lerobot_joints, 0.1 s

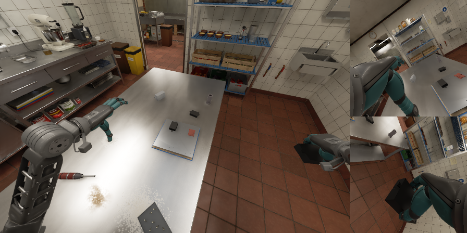R joints -17 68 33 120 42 -83 8, 453 -574 1038, -3 -47 -88, 100 -9 1, 67, tips 15 7 124, 24 88 125, 7 88 125, -10 43 56. L joints 27 39 -4 124 47 -72 14, 566 237 1108, 42 -23 -88, -83 28 -47, 96, tips 15 36 107, 21 -130 107, 4 -130 108, -12 -131 104. Torso joints 325. Base. Head 0 47. Camera 239 0 1489, 68 0 -73, 0 -100 0
{"right_j1.pos": -17.1, "right_j2.pos": 67.7, "right_j3.pos": 33.0, "right_j4.pos": 119.5, "right_j5.pos": 41.7, "right_j6.pos": -83.1, "right_j7.pos": 7.6, "right_grip.pos": 69, "right_thumb_x.pos": 15.2, "right_thumb_y.pos": 6.5, "right_thumb_z.pos": 124.4, "right_index_x.pos": 23.6, "right_index_y.pos": 88.1, "right_index_z.pos": 125.3, "right_middle_x.pos": 6.5, "right_middle_y.pos": 88.2, "right_middle_z.pos": 125.3, "right_ring_x.pos": -10.2, "right_ring_y.pos": 42.8, "right_ring_z.pos": 55.7, "left_j1.pos": 26.5, "left_j2.pos": 38.9, "left_j3.pos": -4.4, "left_j4.pos": 124.3, "left_j5.pos": 46.9, "left_j6.pos": -72.1, "left_j7.pos": 14.0, "left_grip.pos": 100, "left_thumb_x.pos": 15.1, "left_thumb_y.pos": 36.3, "left_thumb_z.pos": 106.5, "left_index_x.pos": 20.9, "left_index_y.pos": -129.9, "left_index_z.pos": 107.1, "left_middle_x.pos": 4.1, "left_middle_y.pos": -130.2, "left_middle_z.pos": 108.3, "left_ring_x.pos": -12.1, "left_ring_y.pos": -130.7, "left_ring_z.pos": 104.1, "t1.pos": 324.9, "forward.pos": 0.0, "left.pos": 0.0, "turn_left.pos": 0.0, "pan.pos": 0.0, "tilt.pos": 47.1}

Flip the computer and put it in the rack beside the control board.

{"right_j1.pos": -15.2, "right_j2.pos": 65.9, "right_j3.pos": 33.1, "right_j4.pos": 122.3, "right_j5.pos": 45.3, "right_j6.pos": -83.0, "right_j7.pos": 9.0, "right_grip.pos": 53, "right_thumb_x.pos": 18.2, "right_thumb_y.pos": 51.0, "right_thumb_z.pos": 113.9, "right_index_x.pos": 22.2, "right_index_y.pos": 65.1, "right_index_z.pos": 122.9, "right_middle_x.pos": 5.9, "right_middle_y.pos": 67.0, "right_middle_z.pos": 121.0, "right_ring_x.pos": -10.2, "right_ring_y.pos": 42.8, "right_ring_z.pos": 55.6, "left_j1.pos": 28.7, "left_j2.pos": 36.9, "left_j3.pos": -3.3, "left_j4.pos": 121.0, "left_j5.pos": 53.2, "left_j6.pos": -74.7, "left_j7.pos": 16.5, "left_grip.pos": 100, "left_thumb_x.pos": 14.7, "left_thumb_y.pos": 35.8, "left_thumb_z.pos": 106.8, "left_index_x.pos": 20.8, "left_index_y.pos": -129.3, "left_index_z.pos": 107.2, "left_middle_x.pos": 4.0, "left_middle_y.pos": -130.2, "left_middle_z.pos": 108.3, "left_ring_x.pos": -12.0, "left_ring_y.pos": -130.8, "left_ring_z.pos": 104.1, "t1.pos": 325.0, "forward.pos": 0.0, "left.pos": 0.0, "turn_left.pos": 0.0, "pan.pos": -0.1, "tilt.pos": 47.2}
